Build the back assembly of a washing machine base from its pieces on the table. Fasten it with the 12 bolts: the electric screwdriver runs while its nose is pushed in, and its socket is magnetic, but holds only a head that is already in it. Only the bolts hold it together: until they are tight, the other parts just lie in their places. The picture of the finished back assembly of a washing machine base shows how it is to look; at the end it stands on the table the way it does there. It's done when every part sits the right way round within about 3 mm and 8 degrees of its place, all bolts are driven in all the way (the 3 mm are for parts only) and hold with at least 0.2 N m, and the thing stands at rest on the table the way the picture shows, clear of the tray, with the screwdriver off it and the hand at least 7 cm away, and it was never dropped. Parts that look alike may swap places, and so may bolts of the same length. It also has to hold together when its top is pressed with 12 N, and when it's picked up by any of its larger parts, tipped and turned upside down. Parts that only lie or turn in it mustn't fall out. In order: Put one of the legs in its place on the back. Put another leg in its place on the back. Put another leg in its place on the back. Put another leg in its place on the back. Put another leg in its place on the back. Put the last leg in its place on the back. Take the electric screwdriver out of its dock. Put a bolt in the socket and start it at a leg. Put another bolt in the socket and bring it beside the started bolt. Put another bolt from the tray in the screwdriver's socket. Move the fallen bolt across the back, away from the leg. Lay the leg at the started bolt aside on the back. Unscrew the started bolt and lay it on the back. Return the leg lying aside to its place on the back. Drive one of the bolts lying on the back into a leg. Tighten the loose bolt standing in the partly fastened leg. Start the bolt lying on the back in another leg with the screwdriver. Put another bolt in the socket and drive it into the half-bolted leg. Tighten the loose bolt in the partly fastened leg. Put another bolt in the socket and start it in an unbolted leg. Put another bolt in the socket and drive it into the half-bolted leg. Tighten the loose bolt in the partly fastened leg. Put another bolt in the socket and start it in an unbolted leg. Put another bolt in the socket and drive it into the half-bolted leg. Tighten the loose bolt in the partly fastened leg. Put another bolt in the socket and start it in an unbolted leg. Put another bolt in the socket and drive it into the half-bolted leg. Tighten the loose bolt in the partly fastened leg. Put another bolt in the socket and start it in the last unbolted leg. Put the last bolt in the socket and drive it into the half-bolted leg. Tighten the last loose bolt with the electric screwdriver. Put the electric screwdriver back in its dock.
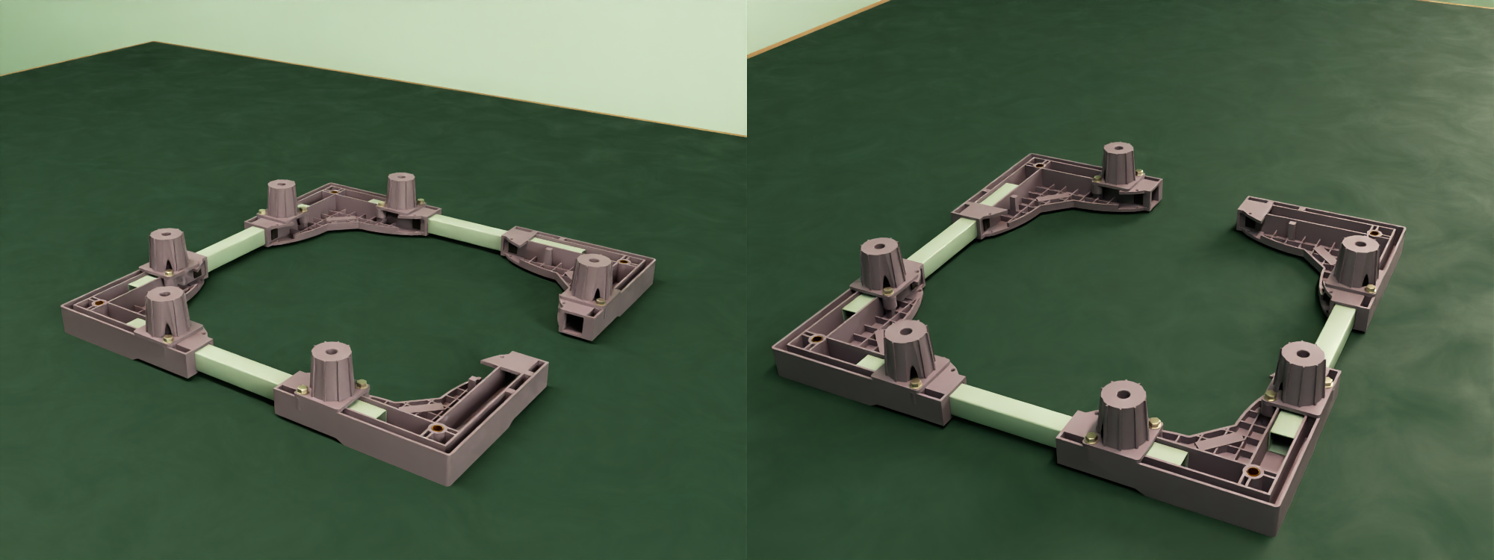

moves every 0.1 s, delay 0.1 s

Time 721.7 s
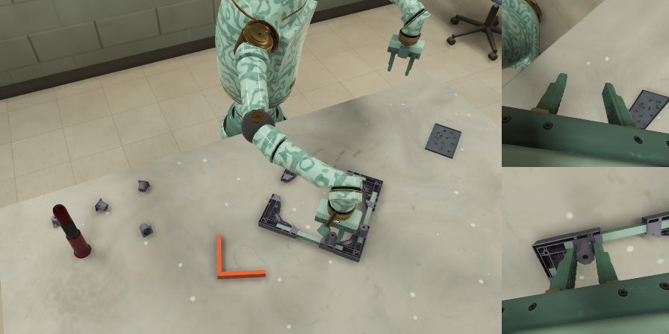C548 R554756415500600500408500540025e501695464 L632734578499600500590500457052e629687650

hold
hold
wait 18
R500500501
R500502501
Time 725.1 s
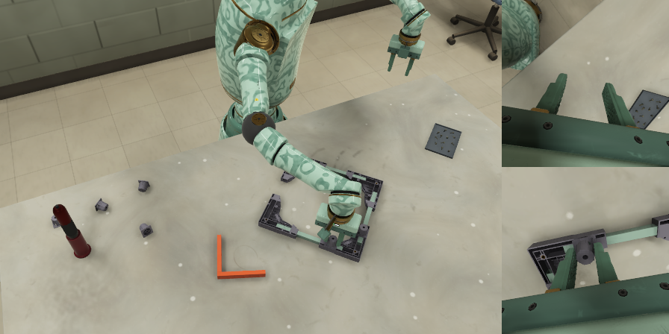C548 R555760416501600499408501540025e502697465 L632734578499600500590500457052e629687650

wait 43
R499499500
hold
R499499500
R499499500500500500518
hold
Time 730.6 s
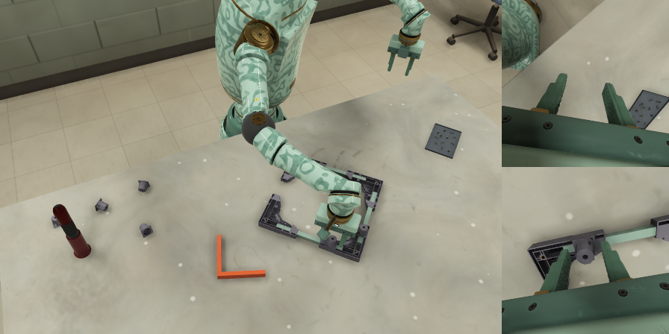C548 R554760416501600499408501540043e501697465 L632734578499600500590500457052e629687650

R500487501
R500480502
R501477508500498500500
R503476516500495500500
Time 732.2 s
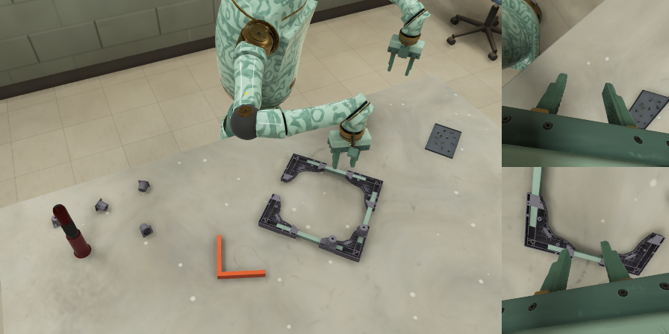C548 R567738470501600498401501486043e494690464 L632734578499600500590500457052e629687650

R511492546501487500500
R510493541501488501500
R508494533501490501500
R505496523501494500500
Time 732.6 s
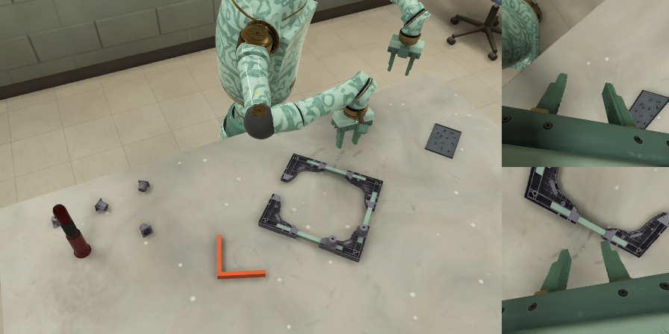C548 R571734489501600499406500467043e503689464 L632734578499600500590500457052e629687650

R502497512500497500500
R500499505
hold
hold
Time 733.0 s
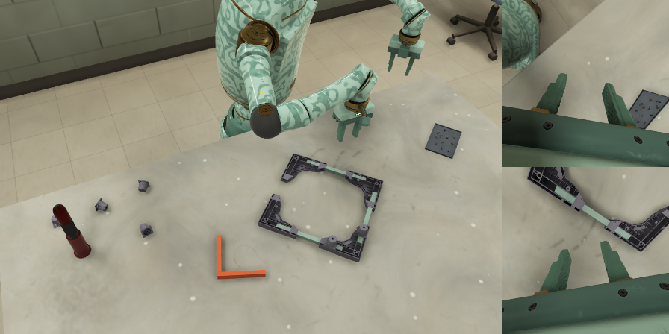C548 R572734493501600499407500463043e507689464 L632734578499600500590500457052e629687650

hold
B500500499
B499498492
B497495478
B496492462
B494489449
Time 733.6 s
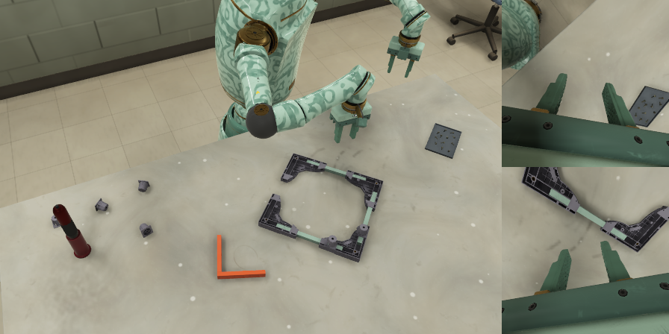C548 R568734491500600499406500466043e502689463 L630734573499600500589501454052e629688646

B493487440
B492486434
B491485430
B491485432
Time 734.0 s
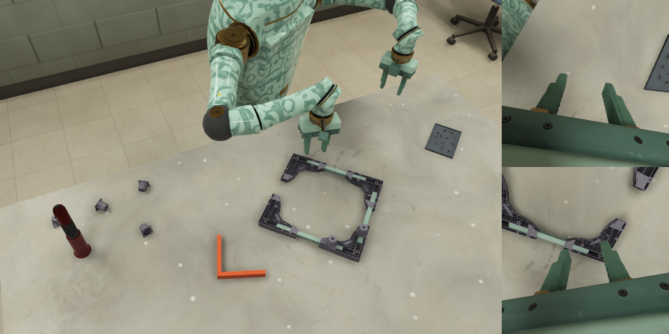C548 R541734477500600499401500483043e471689462 L617734548499600500580501439052e629687619

B492486438
B494488448
B496492461
R501499501 B497495476
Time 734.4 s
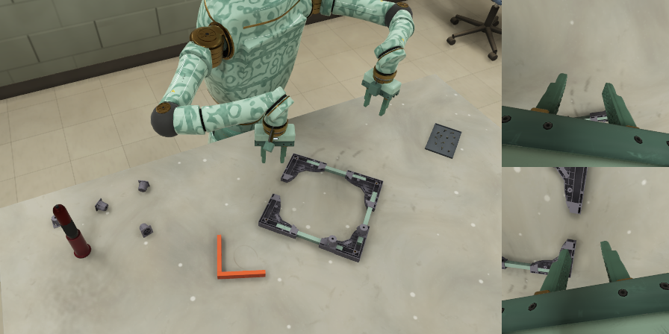C548 R510734468500600499400501502043e439689467 L597734523500600500567500426052e623687592

B499497489
B500497488
B500494476
B499490461
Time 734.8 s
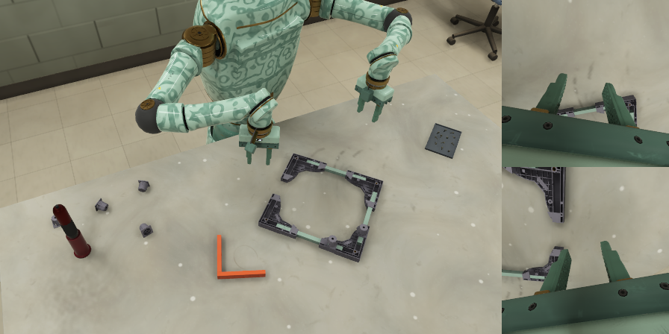C548 R501733467500600499400500508043e430689469 L592734517499600500563500422052e621687583

R498500499500500499500 B499487448
B499485438
B499484432
B499483431
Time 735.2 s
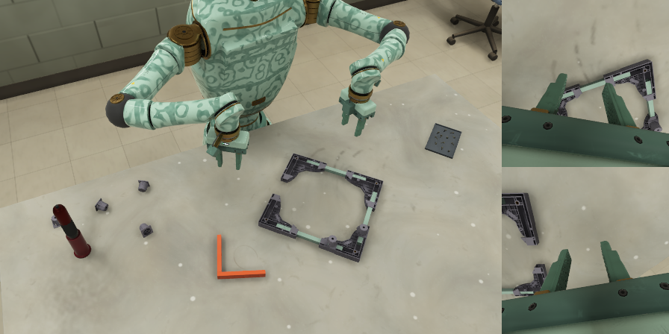C548 R476733463500600499403501523043e406689476 L573734499499600500550500413052e612688561

B499484434
B498485439
B499487449
R500499502 B500491462
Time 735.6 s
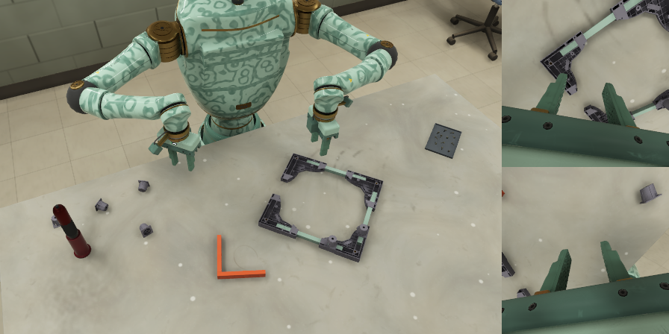C548 R443734464500600499409501542043e377689491 L545734480500600500532501405052e596687533

B500494476
hold
hold
hold
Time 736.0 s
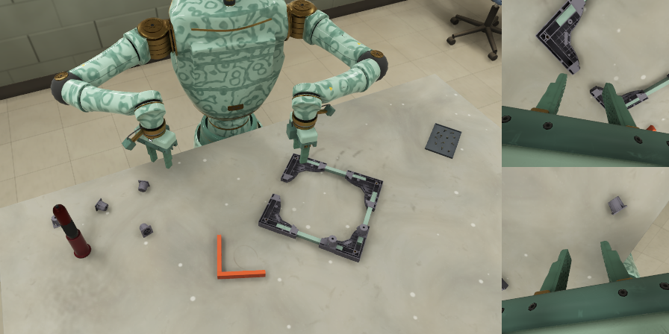C548 R430734467500600499413501549043e366689499 L533734474500600500524500403052e588687523

hold
hold
hold
hold
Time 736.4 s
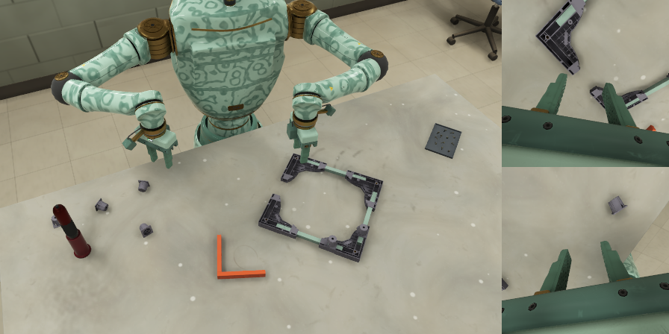C548 R430734467500600499413501548043e366689499 L533734475499600500524500403052e588687523

hold
hold
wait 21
R500500501500500500504
R497502501500499500500
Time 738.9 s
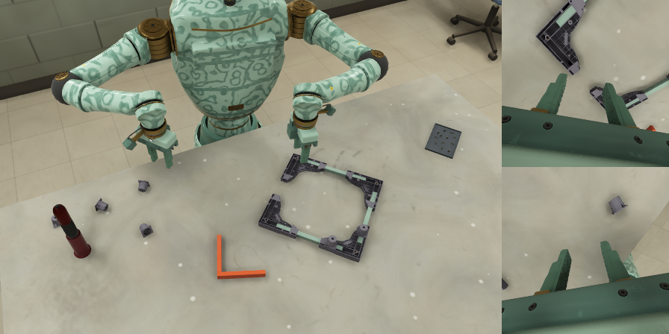C548 R431734467500600499412501548043e366689498 L533734475499600500524500403052e588687523

R494505502500497500500
R488510503500494500500
R482517503500490500504
R477524505500487500500
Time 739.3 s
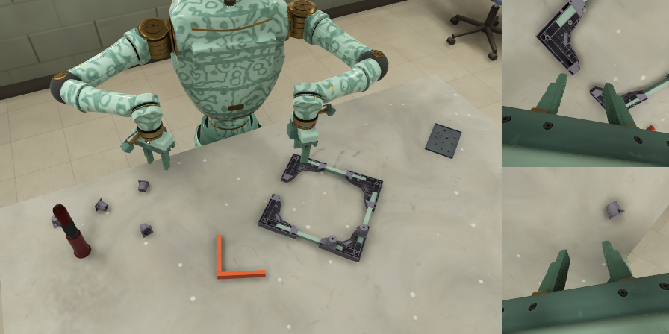C548 R427737468500600499409501542051e364691501 L533734475499600500524500403052e588687523

R473527506500485500503
R474526506500486500500
R478522505500488500500
R483516504499490500500
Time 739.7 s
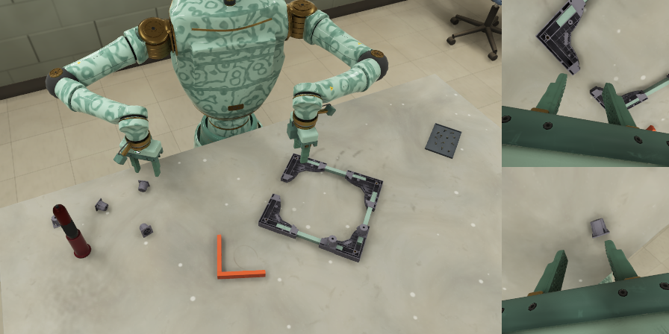C548 R416749470500600500403501522054e357694510 L533734475499600500524500403052e588688523

R487510503499493500500
R493504502
R498501501500499500504
hold
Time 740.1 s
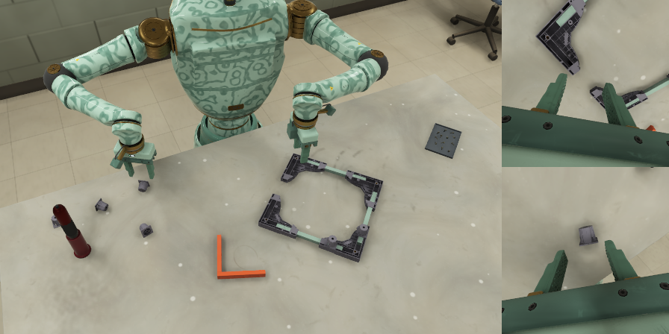C548 R411753471501600499401501514054e354693515 L533734475499600500524500403052e588688523

hold
R500499501500501500497
hold
R500500500500500500500
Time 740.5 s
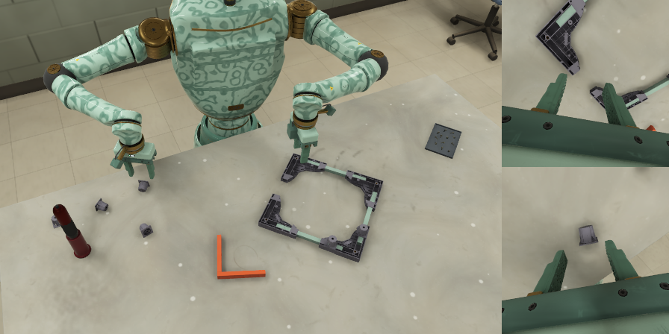C548 R411753471501600499401501514055e354693515 L533734475499600500524500403052e588687523

hold
hold
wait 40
R500499501500500500503
R499502502
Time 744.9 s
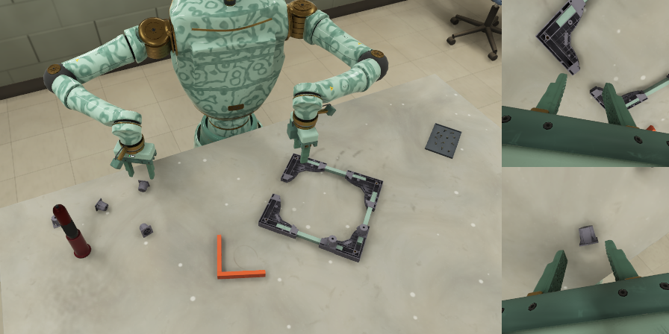C548 R411753471501600499401501514055e354693515 L533734475499600500524500403052e588687523

R499506504500500500492
R499511506
R499515507
R499516506
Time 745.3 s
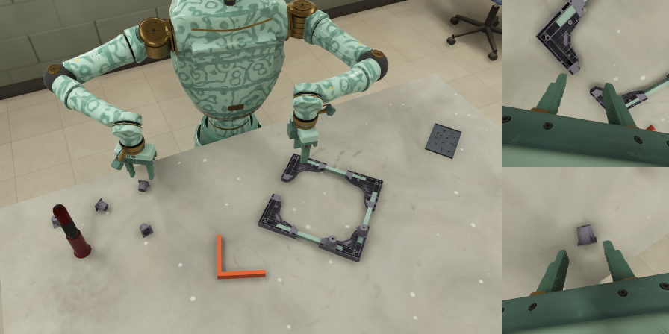C548 R411756472501600499401501514050e354694516 L533734475499600500524500403052e588687523

R499515504
R499515502
R500514501
R500511501
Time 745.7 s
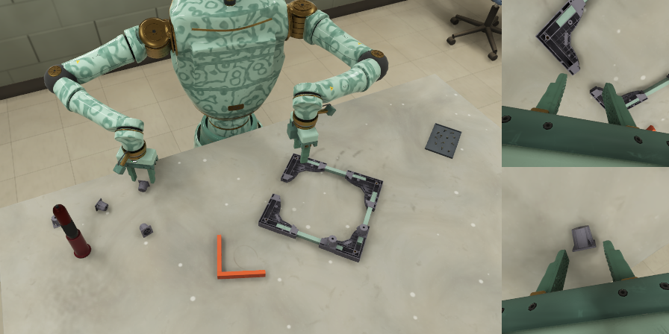C548 R410763474501600499401501514050e354695516 L533734475499600500524500403052e588687523

R500507500
R499503500
hold
hold
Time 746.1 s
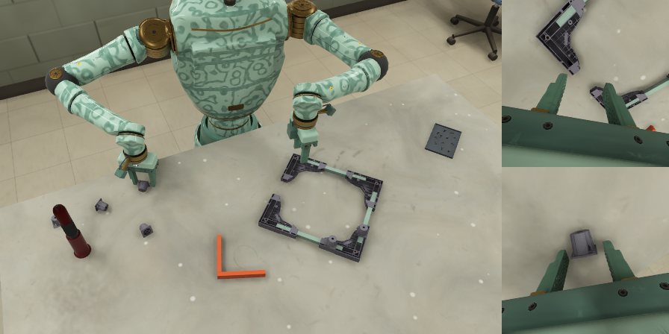C548 R410766474501600499401501514050e354697516 L533734475499600500524500403052e588687523

R500500500500500500460
R500500500500500500460
R500499501500500500461
R500499501
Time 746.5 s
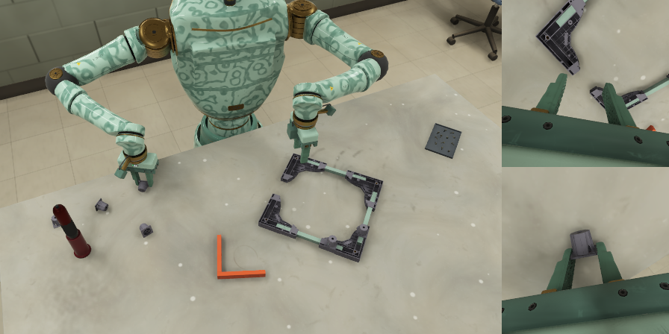C548 R410767474501600499401501514032e354697516 L533734475499600500524500403052e588687523

hold
hold
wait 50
R500497500 L499497502500498501500
R500494500 L497493505501496504500
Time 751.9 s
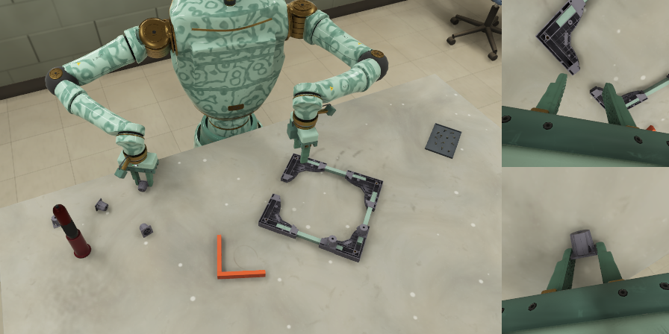C548 R410766474501600499401501514032e354697516 L533734475499600500525501403052e588687523

R500487501 L495486509502492507500
R501480501 L493478513504486511500
R507476501499497499500 L491471517506481515503
R516475500499493497500 L489466521508479518500
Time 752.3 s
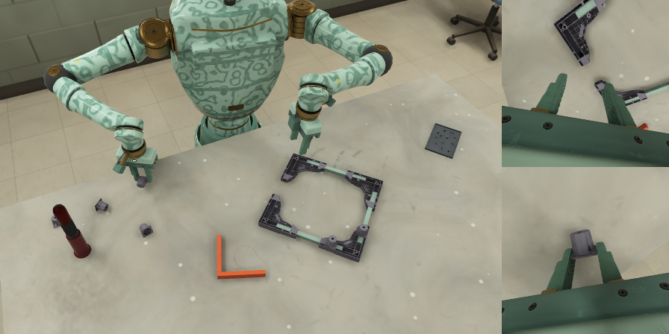C548 R411760474501600499401501513032e353695517 L531726479486599503540509409052e591685525

R526477500498488494500 L488465520510478518497
R538482501497483492500 L487467516512478518500
R545485501496479490500 L489474507514478518500
R549484501495477489500 L492483495516479519500
